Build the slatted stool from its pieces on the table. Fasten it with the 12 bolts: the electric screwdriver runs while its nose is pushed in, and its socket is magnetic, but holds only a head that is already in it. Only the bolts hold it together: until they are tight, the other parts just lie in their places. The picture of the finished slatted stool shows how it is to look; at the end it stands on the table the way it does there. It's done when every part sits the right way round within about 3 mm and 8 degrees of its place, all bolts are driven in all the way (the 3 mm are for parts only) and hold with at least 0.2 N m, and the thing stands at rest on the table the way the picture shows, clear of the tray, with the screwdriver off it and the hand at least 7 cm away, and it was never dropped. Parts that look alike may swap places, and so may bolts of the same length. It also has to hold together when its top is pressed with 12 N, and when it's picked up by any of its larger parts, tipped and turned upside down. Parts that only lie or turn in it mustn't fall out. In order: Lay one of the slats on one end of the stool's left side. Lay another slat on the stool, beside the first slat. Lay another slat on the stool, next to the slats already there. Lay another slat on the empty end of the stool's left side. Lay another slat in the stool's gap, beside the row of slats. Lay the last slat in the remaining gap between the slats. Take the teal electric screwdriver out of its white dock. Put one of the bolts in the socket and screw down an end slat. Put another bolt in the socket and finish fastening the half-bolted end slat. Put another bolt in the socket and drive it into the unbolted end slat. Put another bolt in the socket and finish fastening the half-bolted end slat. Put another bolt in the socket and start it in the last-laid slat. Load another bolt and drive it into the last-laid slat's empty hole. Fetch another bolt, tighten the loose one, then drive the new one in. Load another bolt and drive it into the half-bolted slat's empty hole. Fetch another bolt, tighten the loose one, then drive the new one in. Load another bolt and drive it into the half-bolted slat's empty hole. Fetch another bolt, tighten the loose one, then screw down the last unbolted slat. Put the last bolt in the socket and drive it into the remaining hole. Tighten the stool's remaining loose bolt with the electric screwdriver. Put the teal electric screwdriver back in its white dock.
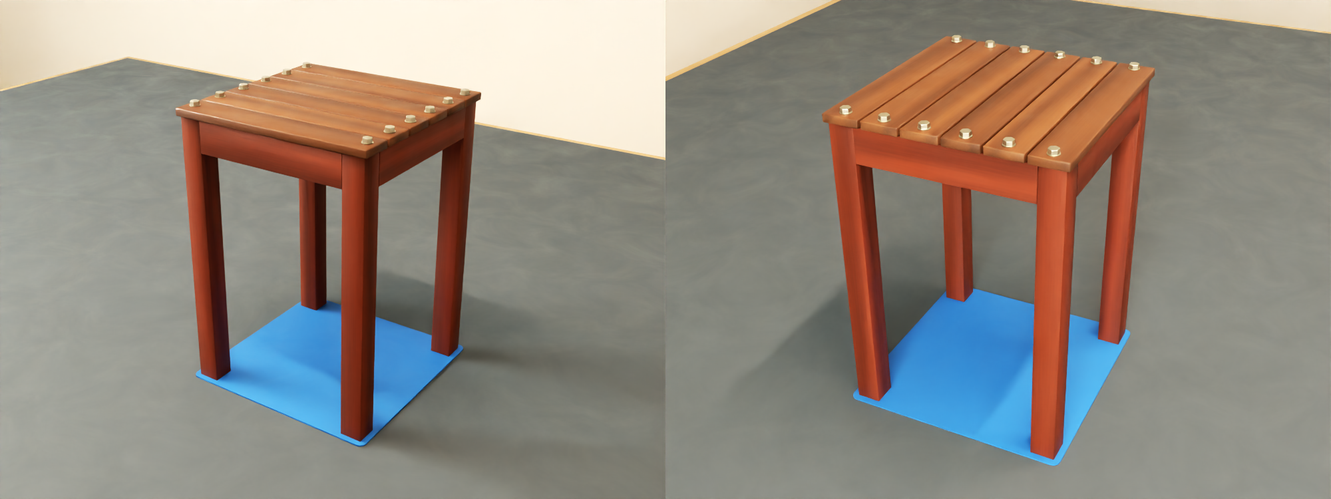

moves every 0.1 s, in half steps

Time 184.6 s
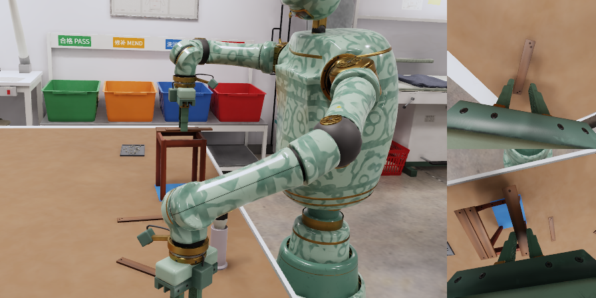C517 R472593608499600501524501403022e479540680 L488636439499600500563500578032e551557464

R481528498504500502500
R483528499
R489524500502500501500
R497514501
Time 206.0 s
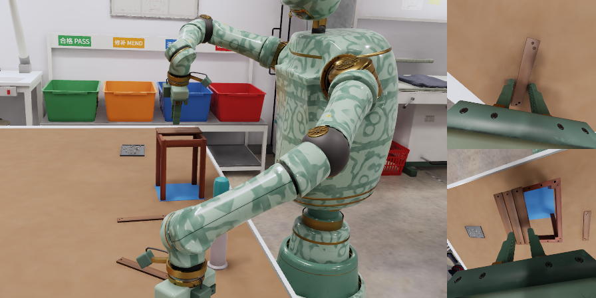C517 R465589624493596527524528407027e482521679 L487647439499600500563500578032e547563467

R502492501
hold
hold
R500500500 L500500500500500500497
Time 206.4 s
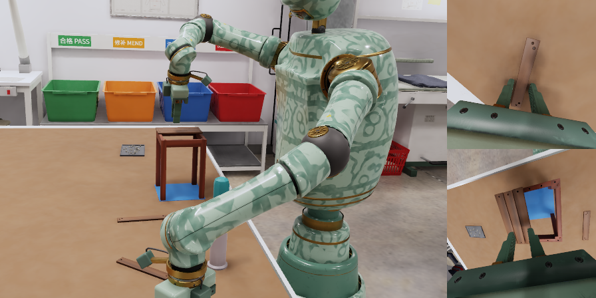C517 R465589625493596527523528407027e482520679 L487647439499600500563500578032e548563467

L500500500500500500496
hold
L503498499500500500497
hold
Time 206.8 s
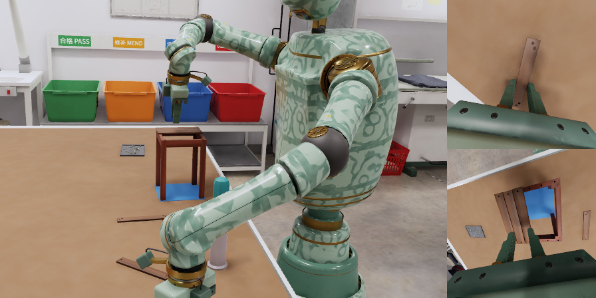C517 R464589624493596527524528407027e482520679 L487647439499600500563500578025e547563467

L502498501500500500497
hold
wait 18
L500496500500500500493
L500490500
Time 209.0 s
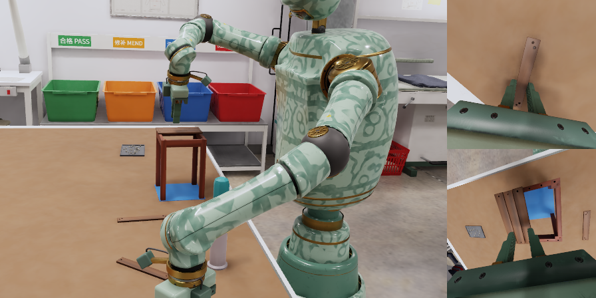C517 R464589624493596527524528407027e482520679 L487647439500600500563500578022e547563467

L500478504500498500500
L502464516504490500504
L501454533512478498500
L498448560519462495500
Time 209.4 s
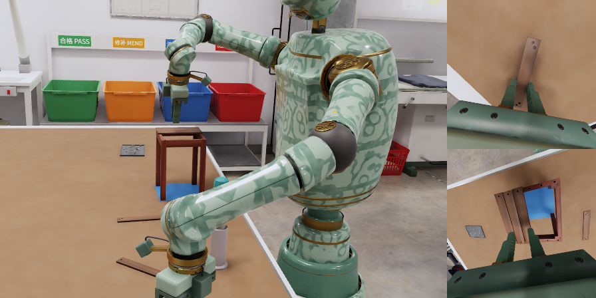C517 R464589624493596527524528407027e482520679 L487641443500600504557497582022e550560465

L493446582527450494500
L491446596531440494500
L491446601534436493500
L490444603534436491500
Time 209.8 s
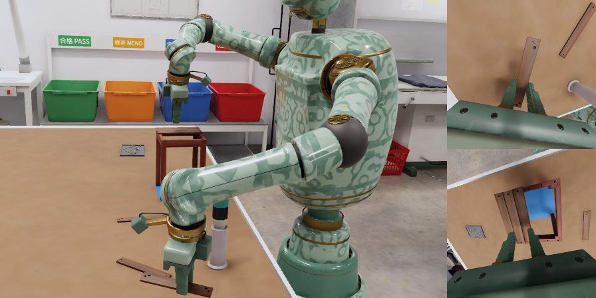C517 R464589624493596527524528407027e482520679 L485630461498597523519478596022e554556462

L490446603533436488500
L492446603536438483500
R503498499496504498503 L492446603538440477500e508492497
R503496493490514498500e501518513 L493444602538442473500
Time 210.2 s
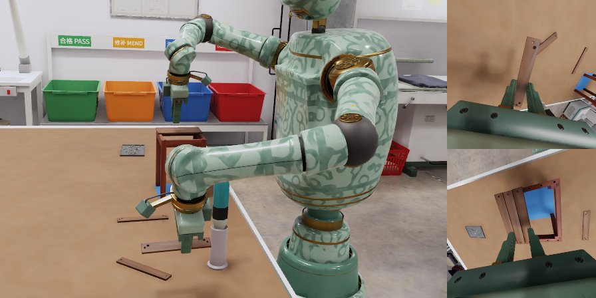C517 R465589624493596527523527407028e482521679 L483619482494590544473456586022e558555461

R507494484479528498504 L491442601537444470500e502500501
R512492473465548496500 L488440604540444469500
R515492465453562493500 L487444604540446467500
R514484458446572489500 L486438601539448465500
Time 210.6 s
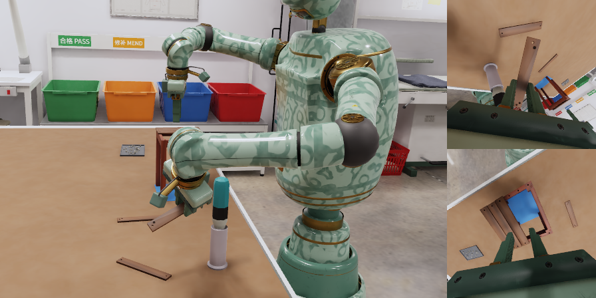C517 R466587619502600505493505400032e483530687 L481607502490577563434448553022e558556461

R518482458444576482500 L491440601539452460500
R519480456446578474500e527558553 L494440600541456457500
R517480455448576464500 L493440597542460455500
R517478455449572458500 L494440600542462453500
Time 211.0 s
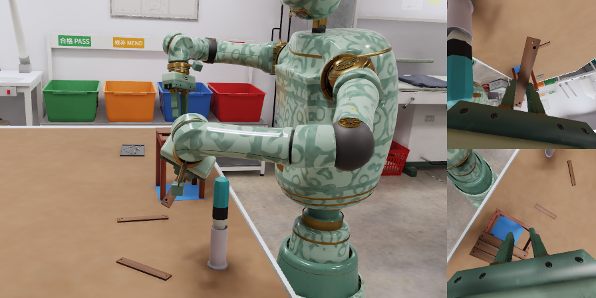C517 R470584610510593464440477423032e488542697 L479595523488560579408463514022e556558462

R517474457449568452500 L492440603543464451500
R518472458450564443500 L493440602542466449500
R518470458452558435500 L494440600542468449500
R518470458452552429500 L493438597543474447500e471516516
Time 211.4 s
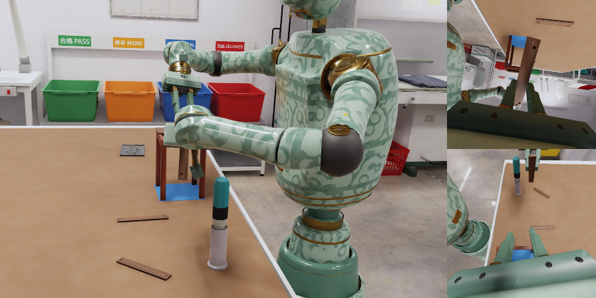C517 R474578601517569429406489467032e494554704 L478583543485540590401498485022e552562465

R515470461454546425500 L493438597544480443500
R514468463456538422500 L491438596544484443500
R514468463457530418500 L492440594543486442500
R515470465457522418500 L491442590542486444500
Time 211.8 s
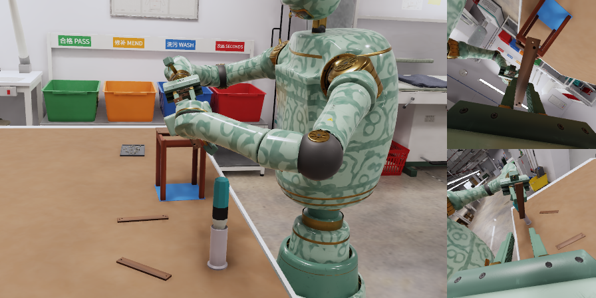C517 R477572593522532408407537491032e500566706 L476571564486517597412544479022e544566470

R514472469462518427500 L492450579539488451500
R510478478472512444500 L492462558529490463500
R506484485481508463500 L495474537519494476500
R503492493490504483500 L496486518509496489500
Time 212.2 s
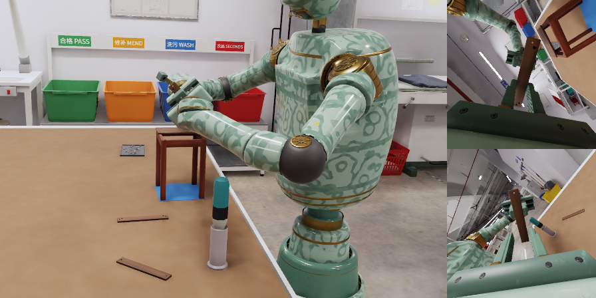C517 R478568588520503402429569488032e504576704 L475562576482501598430570486022e539570474

L499496506
R503498499498500499500
hold
hold
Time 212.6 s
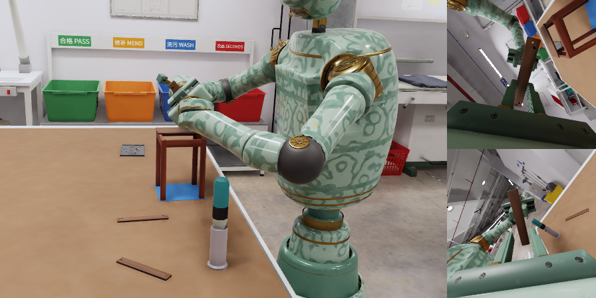C517 R479567587519501402431571487032e505577703 L475562577481500598431571486022e538570475

R500500500
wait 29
R502500495
R506500485
R509498475
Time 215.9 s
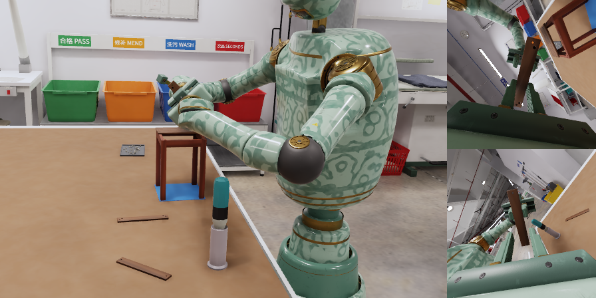C517 R479568586519501402431571487032e504577702 L475562577481500598431571486022e538570475

R509498465
R508500466
R506502472
R504500482
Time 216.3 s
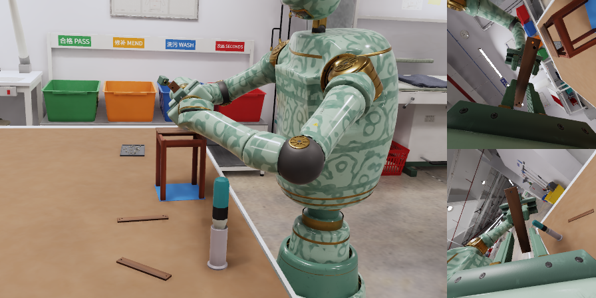C517 R480568579519501402431571487032e501579698 L475562577481500598431571486022e538570475

R505498489
R502498495
R501500498498500499500
R500500500
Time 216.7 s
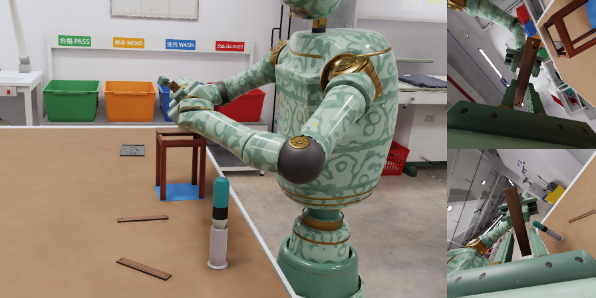C517 R481568578519500402431571486032e500579697 L475562577481500598431571486022e538570475

hold
R502498501500500500497
R502500501500500500496
hold
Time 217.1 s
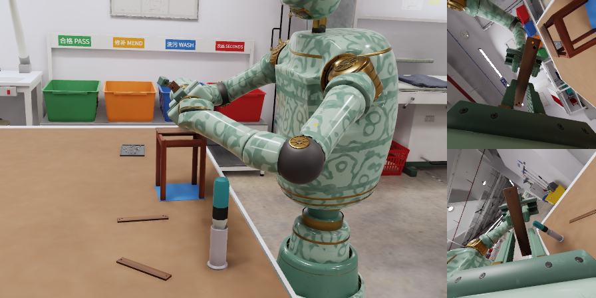C517 R481568578519500402431571486028e500579697 L475562577481500598431571486022e538570475

R500498500500500500497
hold
R502500501500500500497
R502500501
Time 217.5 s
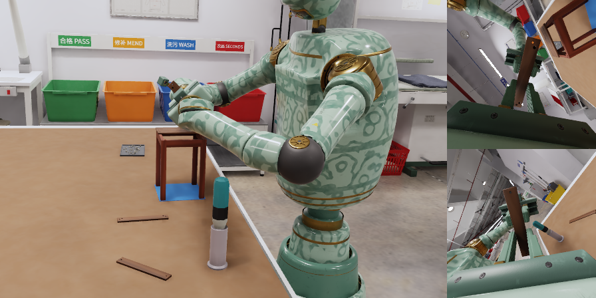C517 R481568578519500402431571486022e500579697 L475562577481500598431571486022e538570475

R502500501500500500497
hold
hold
R502498501502500501496
R502498501502500501509
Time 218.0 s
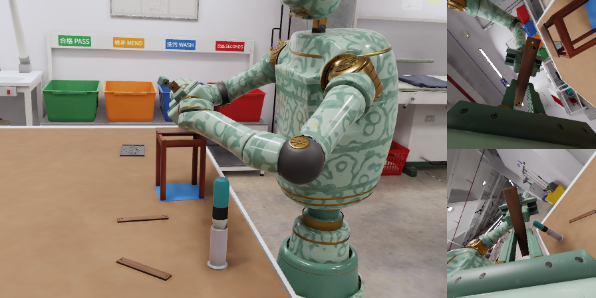C517 R481567578519500402431571487022e500579697 L475562577481500598431571487022e538570475

R502500501500500500500
hold
hold
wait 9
R500498500500500500504 L500498500500500500514
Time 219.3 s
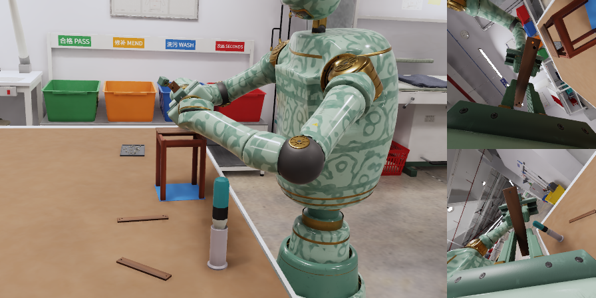C517 R481568578519500402431571486022e500579697 L475562577481500598431571486022e538570475

hold
hold
R502500501
L503500499
L503500493
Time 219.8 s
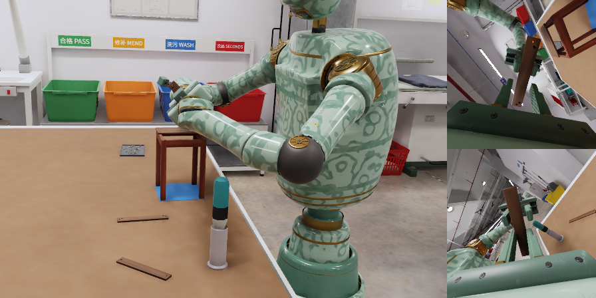C517 R481568578519500402431571486022e500579697 L475562577481500598431571486036e538570475

L504500482
R499500508501500503500 L506502466499500502500
R498500521503498508500 L509506454496502505503
R496506533509494524500 L503522458484504517500
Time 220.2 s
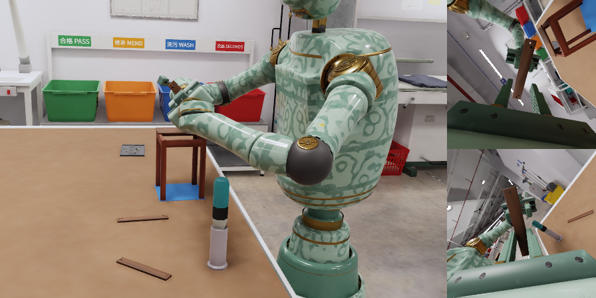C517 R480568580519501402429570487022e501578698 L476563570481501598430570486039e542569472

R495514541518492543500 L494542473469508530493
R493524536527488564500 L484566491452512545500
R492530529531482579500 L475584502440516557500
R491532525534474587500e472434505 L469592506435522563500
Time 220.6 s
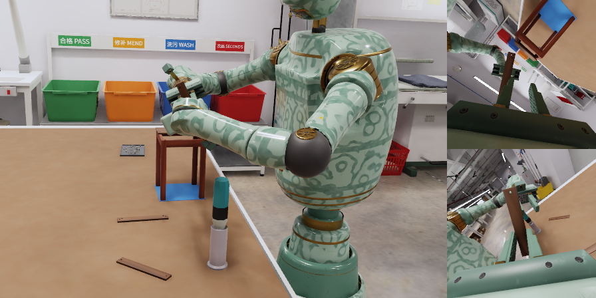C517 R479572587522527406407536489022e499569703 L473575567485526595411539475032e539565472

R493530525537468586500 L469592506433528563500
R492530527538460582500 L470592504433536558500
R494530528538454578500 L471594501435542554500
R492528529538446573500 L472594499435550550500
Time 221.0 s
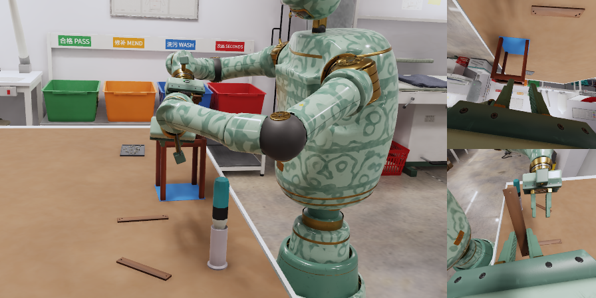C517 R477579593519562424408484464022e493557701 L466595568488562578401488494032e527559478

R492526529540442568500 L471592501437554544500
R491526531541436561500 L471588502438560538500
R493526532541430555500 L473588501439564535500
R492524534543426547500 L473586501440570526500
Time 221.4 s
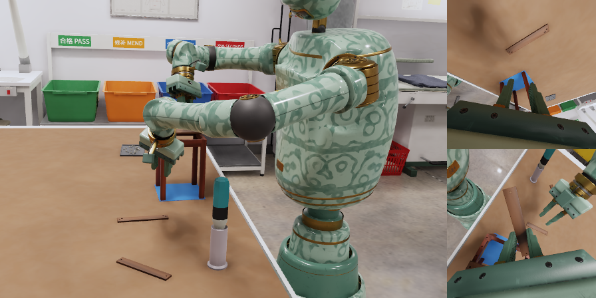C517 R475585599513587453448465422022e486545695 L459614568494587548417469546032e514553492

R493522532545422542500 L473584501441572520500
R493520532544422534500 L476580500444572513500
R494518530543426527500 L477574499450568509500
R497512523536442518500 L481556498461554505500
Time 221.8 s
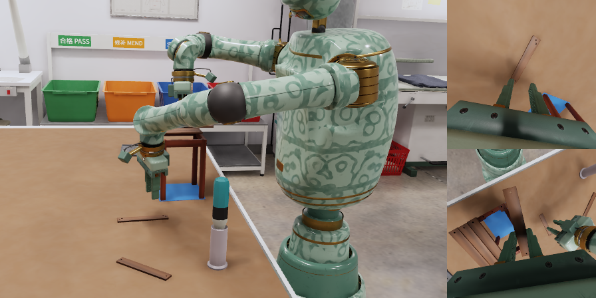C517 R473590606505599488505487401022e481533684 L454631568500599512456489589032e503551514

R498506514525462513500 L488536502472538503500
R499502508513480506500 L497518503486520503500
hold
hold
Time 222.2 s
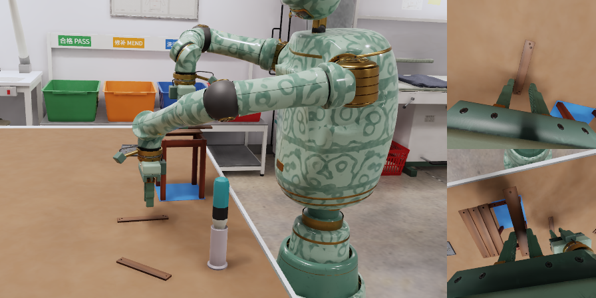C517 R472591608500600500524500403022e480529680 L452636569499600499473500596032e501552523

hold
hold
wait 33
R498504499
R496512498499500502500
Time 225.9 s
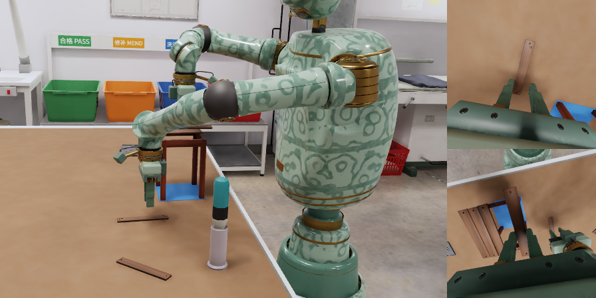C517 R472591608500600500524500403022e480529680 L452636569499600500473500596032e501552523

R493522497497500501500
R489528495496500500500
R486528496
R490524498498500499500
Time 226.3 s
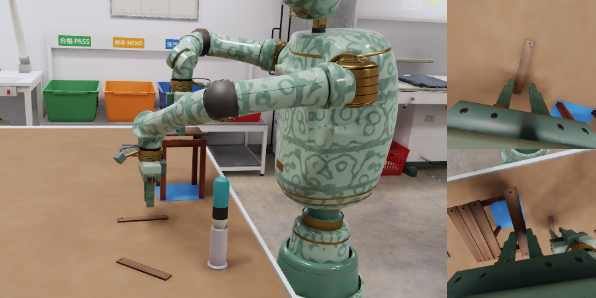C517 R470596607500600498524498403022e480533680 L452636569499600500473500596032e501552523

R495516498
R498508499
hold
hold
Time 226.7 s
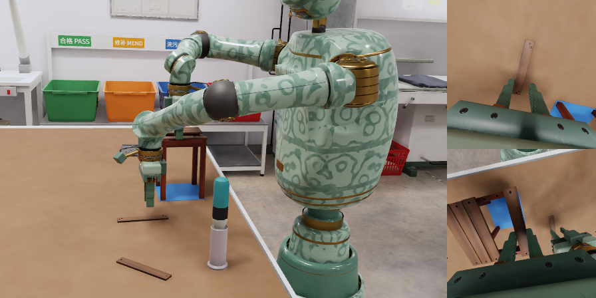C517 R469599607501600498524498403022e479534679 L452636569499600500473500596032e501552523

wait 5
R502502501
hold
R500502500
R500502500 L500500500
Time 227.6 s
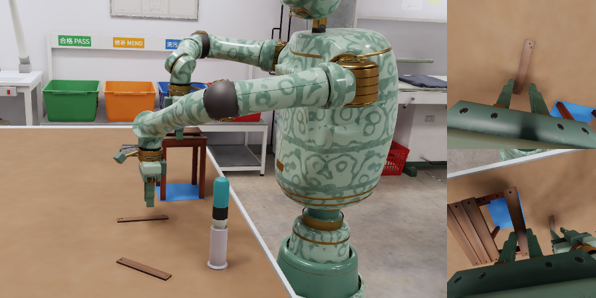C517 R469599607500600497524497403022e479534680 L452636569499600500473500596032e501552523

hold
R501502498
R503502499
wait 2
R504502502
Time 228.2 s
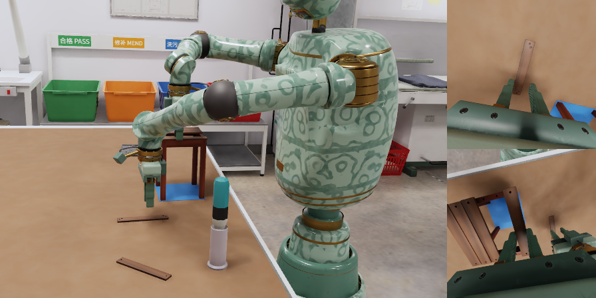C517 R469599607501600498524498403022e479534679 L452636569499600500473500596032e501552523

R503500503
R501502503
hold
R499502502
R500502500
hold
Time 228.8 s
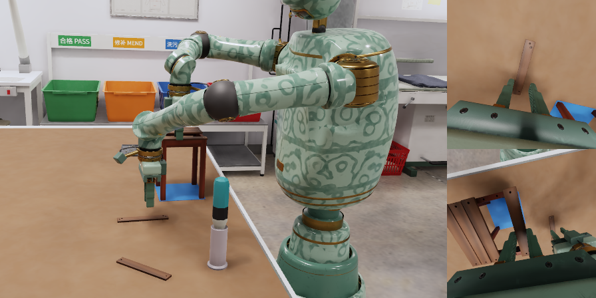C517 R469599607501600498524498403022e479534679 L452636569499600500473500596032e501552523

hold
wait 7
Re502474496
hold
hold
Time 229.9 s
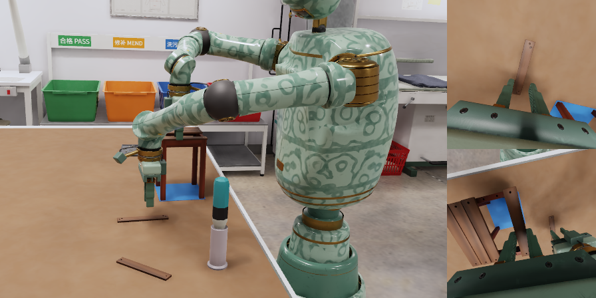C517 R469599607501600497524497403022e480531679 L452636569499600500472500596032e501552523

hold
hold
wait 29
R502502501500500500514
R502502501500500500505
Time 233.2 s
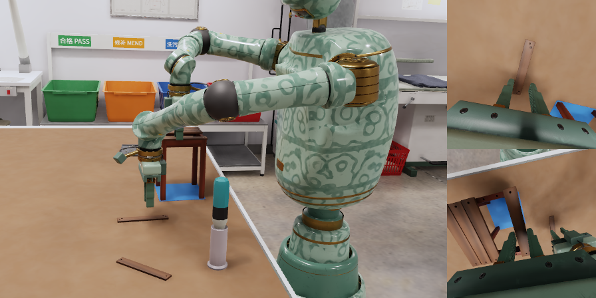C517 R469600607501600498524497403032e480531679 L452636569499600500473500596032e501552523

hold
R500498500
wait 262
L502502501
L502510501
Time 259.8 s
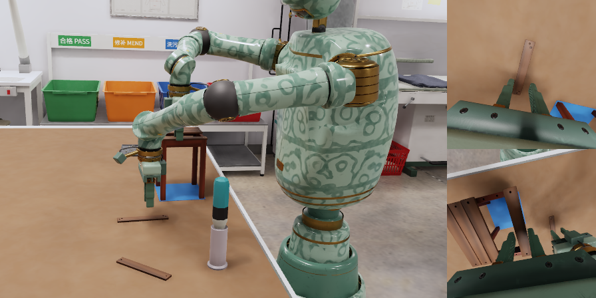C517 R469600607501600498524497403027e480531679 L452636569499600500473500596032e501552523

R502494501 L501522498
R502486501 L501536498500502500500
R503476499 L500542500
R501466498 L502536501500502500500
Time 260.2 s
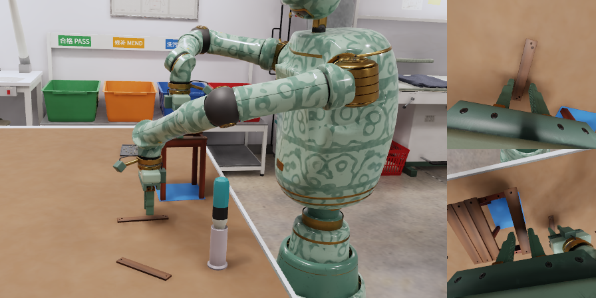C517 R469597607501600498524497403027e480530679 L452643568499600499473500596032e501557525

R500460500 L502524501
R501464503 L502516501
R503476503 L500508500
R502488501
